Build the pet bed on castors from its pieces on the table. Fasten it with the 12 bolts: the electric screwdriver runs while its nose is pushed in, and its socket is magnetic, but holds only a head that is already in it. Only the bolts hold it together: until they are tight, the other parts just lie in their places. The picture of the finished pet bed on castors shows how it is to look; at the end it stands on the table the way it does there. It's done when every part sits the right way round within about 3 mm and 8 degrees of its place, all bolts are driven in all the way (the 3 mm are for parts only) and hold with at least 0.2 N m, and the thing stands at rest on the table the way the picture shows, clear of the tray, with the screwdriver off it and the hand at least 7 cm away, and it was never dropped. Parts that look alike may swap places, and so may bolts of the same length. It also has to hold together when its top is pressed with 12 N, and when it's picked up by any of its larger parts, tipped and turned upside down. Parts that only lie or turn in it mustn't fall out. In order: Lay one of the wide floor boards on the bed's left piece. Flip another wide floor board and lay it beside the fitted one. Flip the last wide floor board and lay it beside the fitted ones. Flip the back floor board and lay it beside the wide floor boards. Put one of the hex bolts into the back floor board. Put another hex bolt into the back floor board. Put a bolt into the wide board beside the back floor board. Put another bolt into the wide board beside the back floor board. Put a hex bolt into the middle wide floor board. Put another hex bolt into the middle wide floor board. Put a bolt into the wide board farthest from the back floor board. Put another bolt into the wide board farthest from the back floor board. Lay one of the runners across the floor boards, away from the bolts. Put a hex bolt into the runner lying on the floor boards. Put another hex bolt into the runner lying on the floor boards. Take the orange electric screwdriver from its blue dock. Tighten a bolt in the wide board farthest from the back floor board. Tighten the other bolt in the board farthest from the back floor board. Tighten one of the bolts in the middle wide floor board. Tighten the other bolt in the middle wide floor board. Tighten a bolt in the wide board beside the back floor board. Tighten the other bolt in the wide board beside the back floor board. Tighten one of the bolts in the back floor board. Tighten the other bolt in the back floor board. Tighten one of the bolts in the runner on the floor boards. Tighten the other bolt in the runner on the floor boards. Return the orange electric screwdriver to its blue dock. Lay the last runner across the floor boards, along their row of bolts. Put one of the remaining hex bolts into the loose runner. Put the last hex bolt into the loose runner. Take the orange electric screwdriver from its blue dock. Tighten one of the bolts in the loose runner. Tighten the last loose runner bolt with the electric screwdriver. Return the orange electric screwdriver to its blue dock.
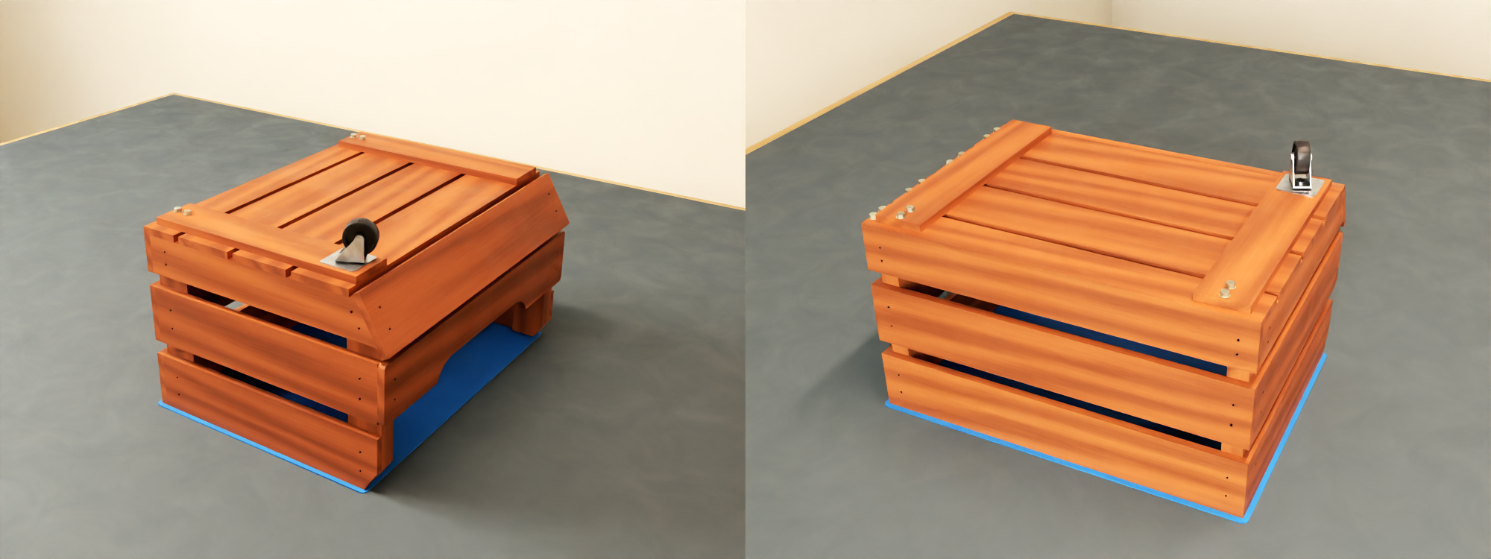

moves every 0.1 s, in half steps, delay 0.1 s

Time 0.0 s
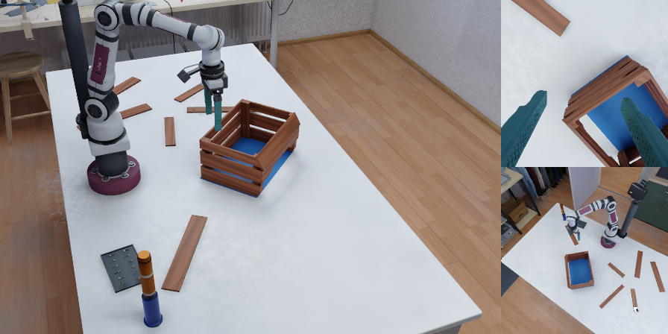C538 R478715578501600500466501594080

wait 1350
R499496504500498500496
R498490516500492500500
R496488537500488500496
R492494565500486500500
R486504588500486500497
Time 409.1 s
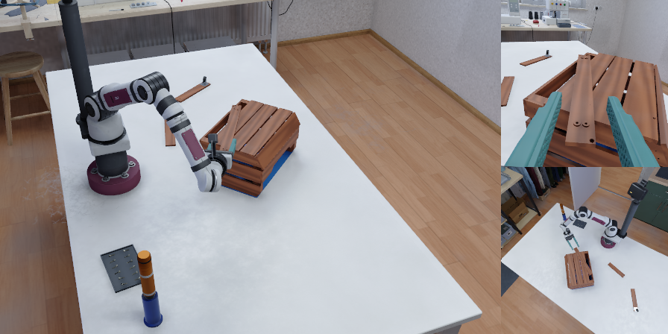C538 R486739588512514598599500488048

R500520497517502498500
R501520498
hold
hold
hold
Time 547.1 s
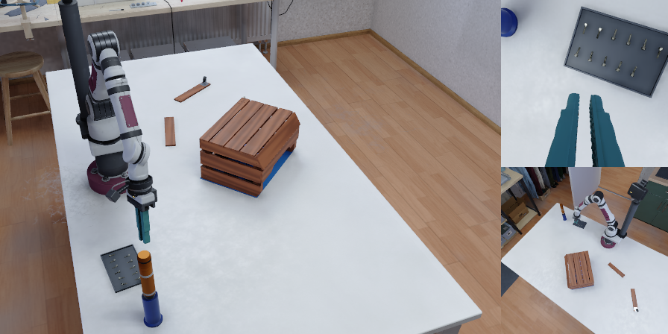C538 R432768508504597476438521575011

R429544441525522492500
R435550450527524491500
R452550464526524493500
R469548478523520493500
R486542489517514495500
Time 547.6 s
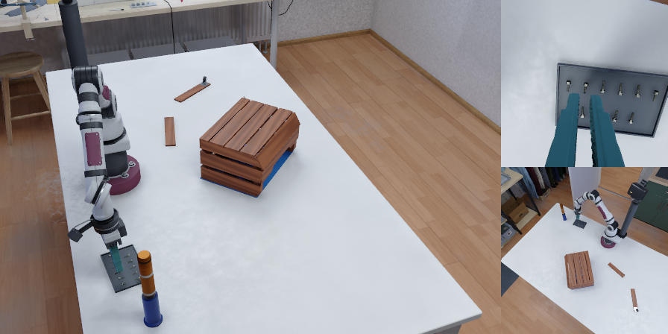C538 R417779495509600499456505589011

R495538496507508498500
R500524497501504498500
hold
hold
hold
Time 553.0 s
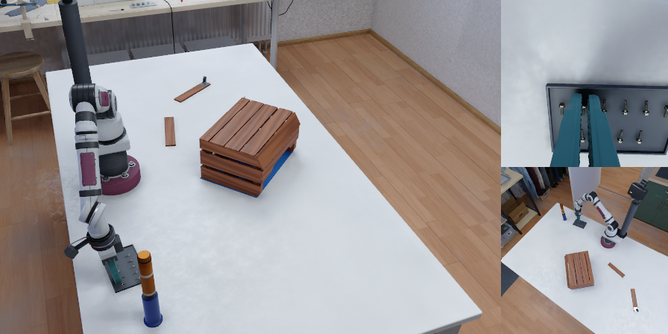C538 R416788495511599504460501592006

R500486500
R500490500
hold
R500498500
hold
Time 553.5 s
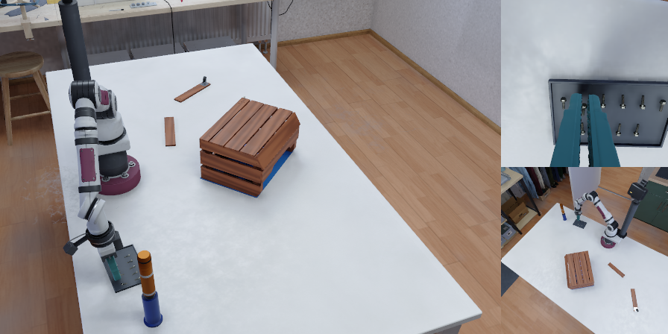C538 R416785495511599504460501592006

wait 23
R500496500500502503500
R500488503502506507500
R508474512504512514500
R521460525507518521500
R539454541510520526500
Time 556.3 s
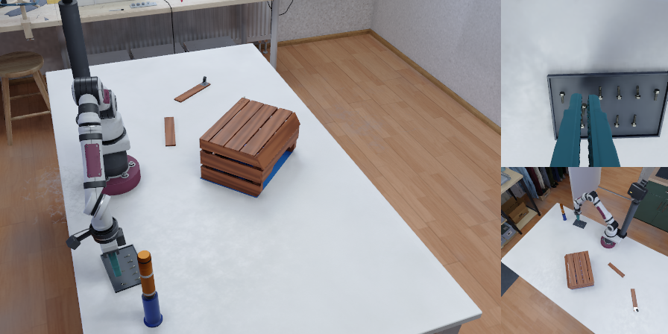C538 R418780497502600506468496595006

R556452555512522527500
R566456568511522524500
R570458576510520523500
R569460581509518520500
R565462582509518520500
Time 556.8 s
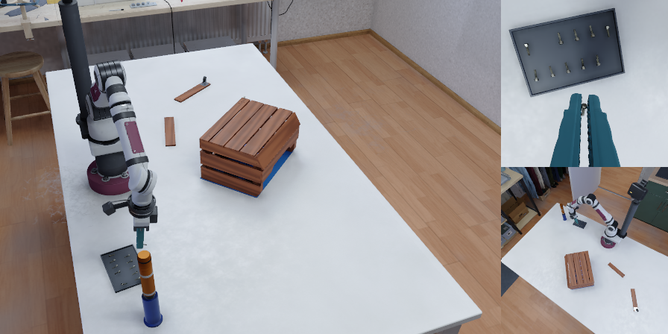C538 R432770513484598513486485598006

R563464584511518519500
R563464584509518517500
R561466587509518517500
R558468590509516517500
R559468593509516517500
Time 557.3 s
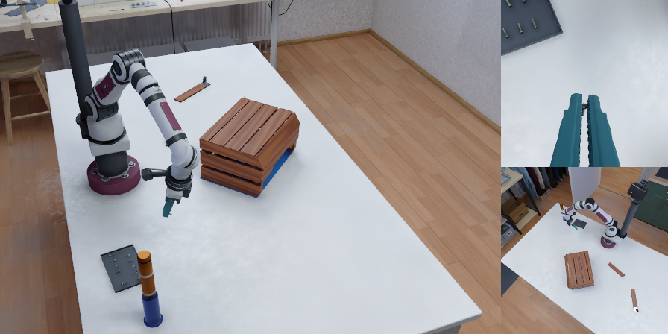C538 R447761534470593522504479598006

R562466593509516517500
R562468593509518517500
R558468590509518517500
R557470592509518517500
R556472593510516516500
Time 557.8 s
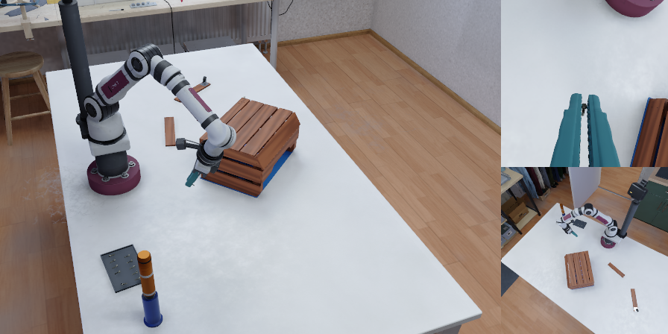C538 R462752558459586531521476595006

R555474598510516516500
R555474598509516517500
R555476598509516517500
R555476598509518517500
R554478599509518515500
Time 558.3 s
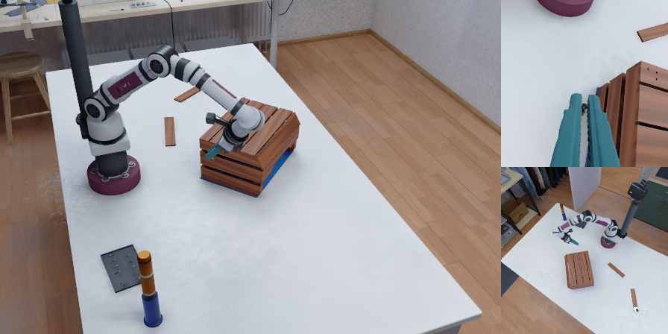C538 R475745582451577541537475590006

R553482601509516515500
R550486604508516516500
R549486606508516516500
R546484606509516515500
R545484607510516516500
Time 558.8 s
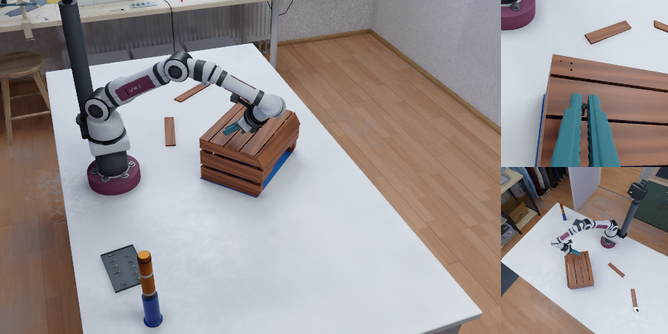C538 R488741608446567551552478583006

R542488608510518516500
R539490608508518516500
R538492610508518516500
R532492610509518517500
R528494615511520519500
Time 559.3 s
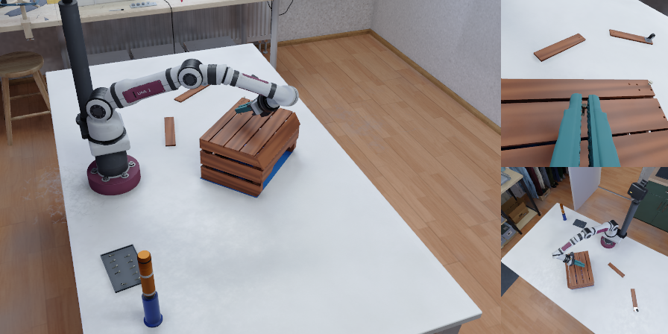C538 R497738636444556561565483574006

R527494616509520520500
R524498611511522522500
R519504605511526524500
R515510584511526524500
R512514556510524523500
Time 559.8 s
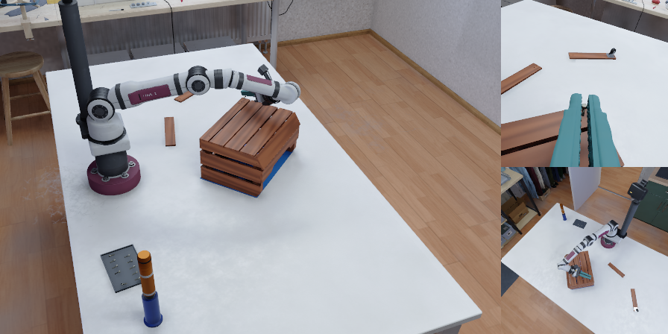C538 R501738664446540574579494561006

R509520527508518516500
R505524509504510508500
R504520501
R503510500
hold
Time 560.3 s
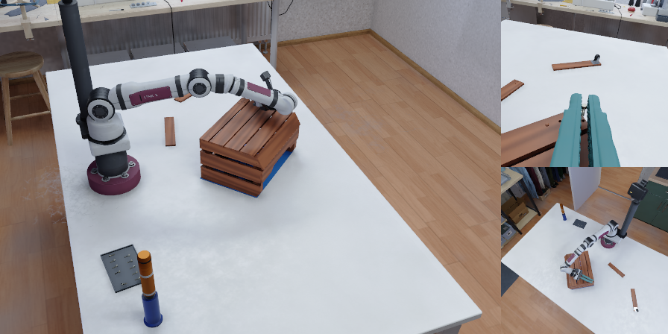C538 R503743669451532581585500552006

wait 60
R500502500
R500504500
R501504498
R501504498
hold
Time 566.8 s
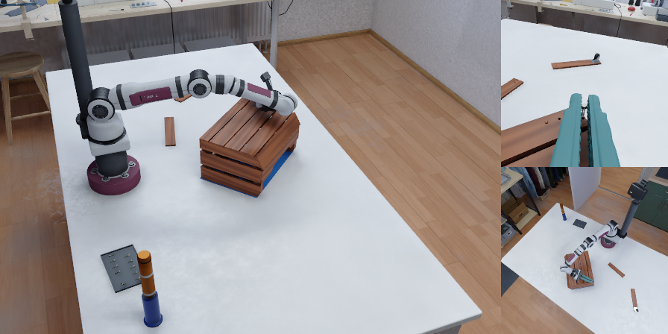C538 R503743669451532581585500552006

R500502500
R500502500
hold
hold
hold
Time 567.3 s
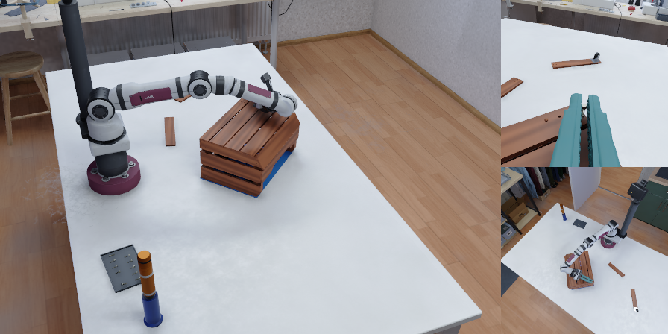C538 R503744669451532581585500552006

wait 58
R500502500
R500504500
R500504500
R500504500
R500504500
R500504500
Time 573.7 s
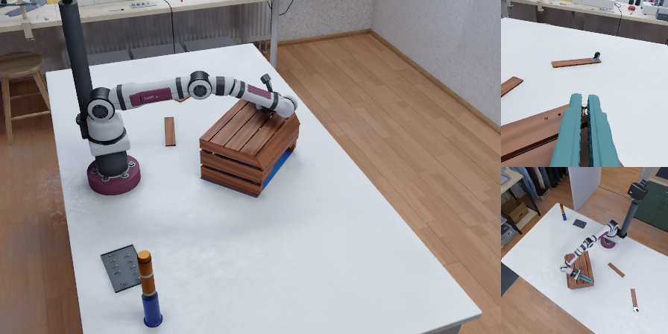C538 R503745669451532581585500552006

R500504500
R500504500
R500504500
hold
hold
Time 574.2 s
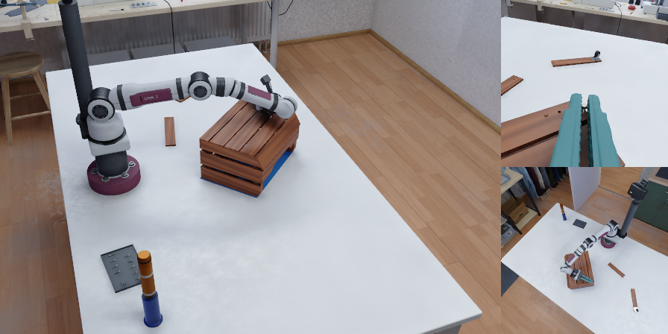C538 R503746669451532581585500552006

hold
hold
hold
hold
hold
hold
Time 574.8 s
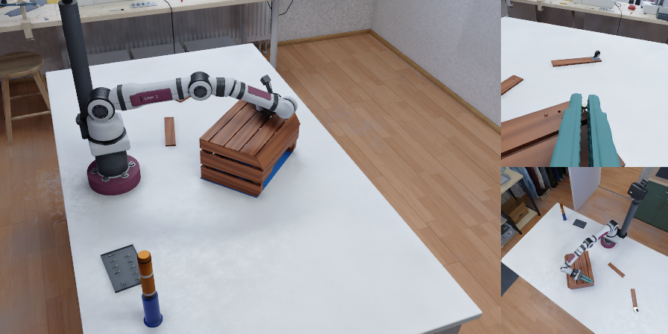C538 R503746669451532581585500552006

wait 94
R500500500500500500515
R500500500500500500505
hold
hold
hold
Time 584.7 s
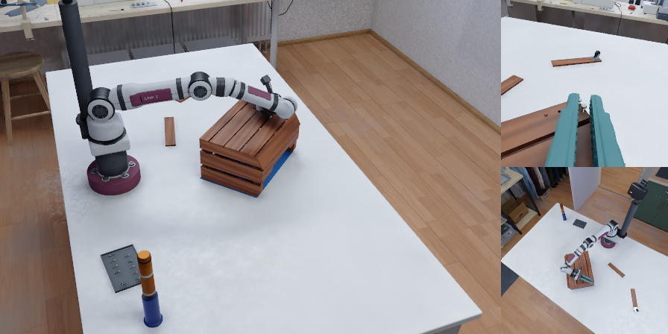C538 R503746669451532581585500552011

R498486499499502502500
R498472499496504502500
R499468489489512504500
R497474472482518506500
R492478445477522507500
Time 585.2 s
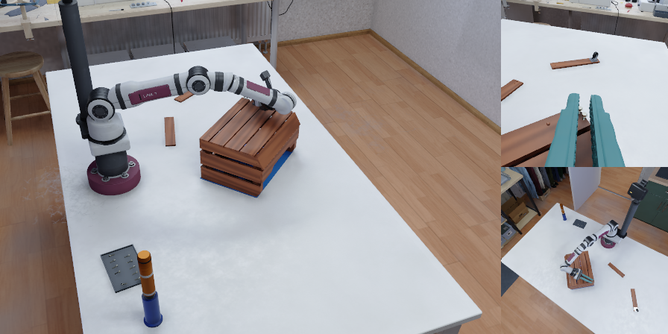C538 R503741667455535582588504547011

R490482423474524510500
R482486407474524510500
R475492400475522508500
R467496397478518508500
R464500394478516508500
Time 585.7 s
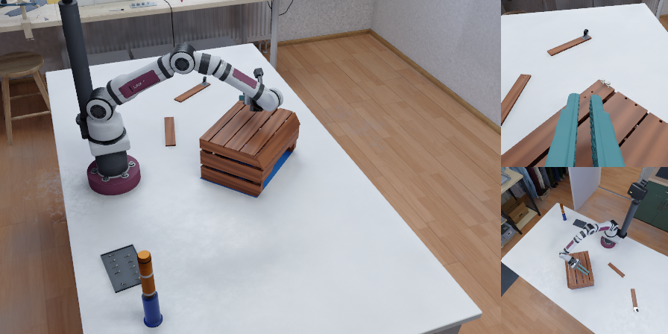C538 R500738649469548582595517526011

R460504396479516507500
R457508399481516508500
R456510401481514508500
R454512404481514508500
R451512407481514508500
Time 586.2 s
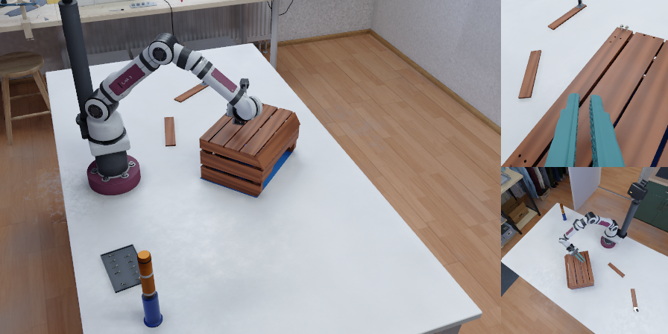C538 R490739622479560577597525507011

R447514406481514508500
R444516407481514508500
R441520407479516507500
R439520410478516508500
R437520412480516509500
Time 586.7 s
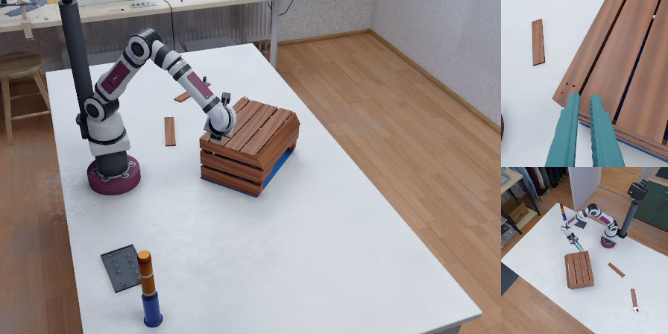C538 R475743596488572569594530486011

R437524412480518509500
R436528410478518508500
R437532412475518508500
R440536411477520510500
R440538409476520511500
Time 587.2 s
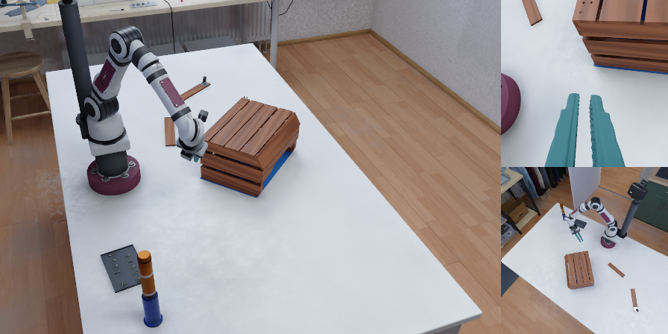C538 R461749576493581558589531466011

R438538407474520510500
R438540407474520510500
R443540408474522510500
R443540411474522510500
R442540413474522510500
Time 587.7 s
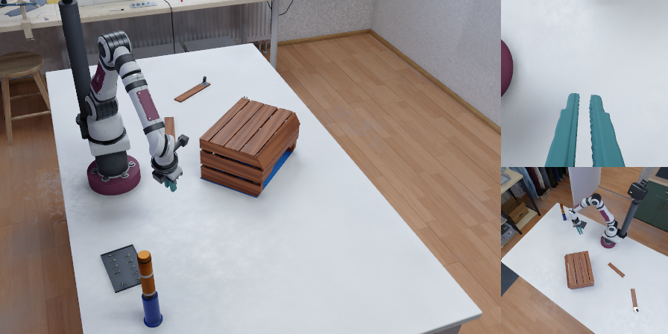C538 R446759552497591542578529444011

R440542411474524510500
R443542411471524510500
R443546414470524512500
R442548418470526512500
R448550428470526512500
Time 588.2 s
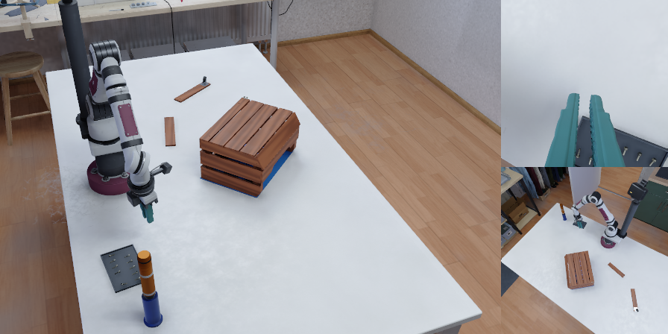C538 R432769530497597522561520424011

R455548438468526511500
R467546455471524510500
R477540471475522508500
R487536484482514506500
R496532492489508504500
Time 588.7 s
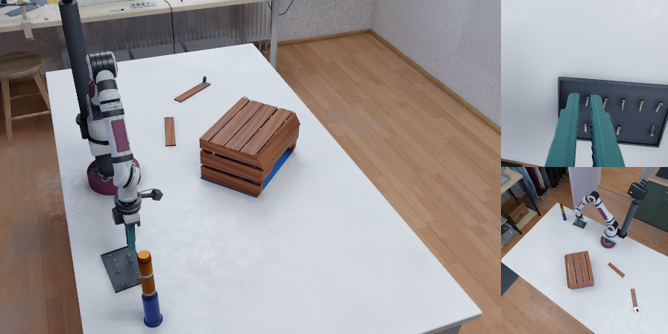C538 R421782516491600500540503408011

R500522497
hold
R500502500
hold
hold
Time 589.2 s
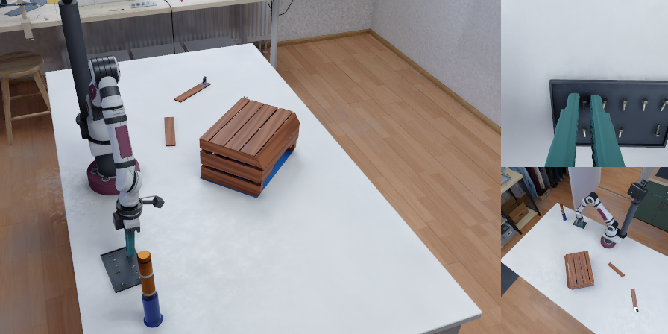C538 R421786516489599497538501407011

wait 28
R500502500
R501506498
R501510498
R500512500
R500510500
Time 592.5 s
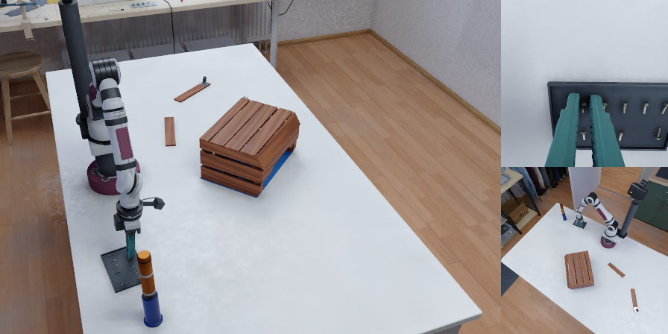C538 R421787516489599497538501407011

R500508500
hold
hold
R500502500500500500489
hold
hold
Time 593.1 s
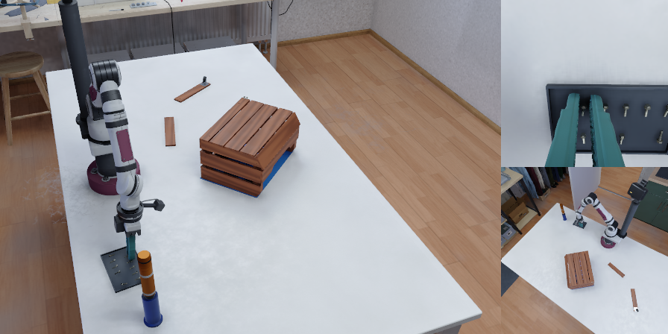C538 R421788516489599497538501407010

hold
R499500502
R499494502
R500488500
R500486500
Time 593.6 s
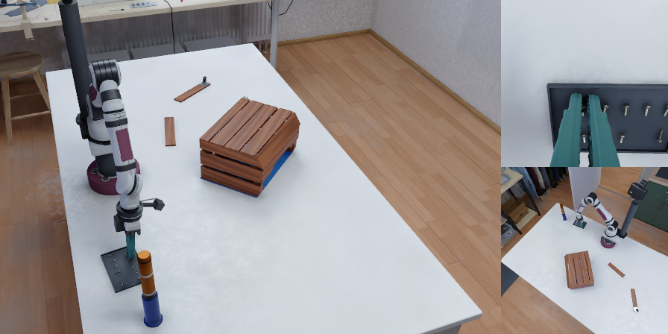C538 R421788516489599497538501407006

R500488497
R498492499
hold
hold
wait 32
R503490502502500497500
